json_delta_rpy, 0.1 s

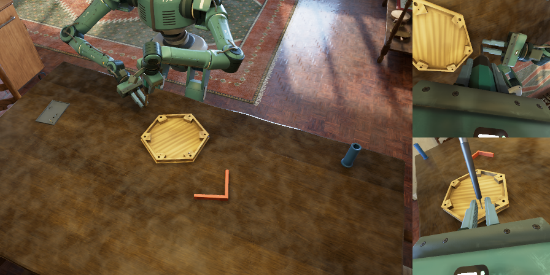R 427 65 134, 38 82 -42, 91 -42 0, 16. L 455 126 274, -16 -31 -94, -47 -81 35, 34. Base. Camera 1259 702 1111, -59 -24 -77, -38 92 0

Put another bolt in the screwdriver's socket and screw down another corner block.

{"right": {"position": {"x": -2.6, "y": -6.0, "z": 2.3}}, "left": {"grip": 0.00}}
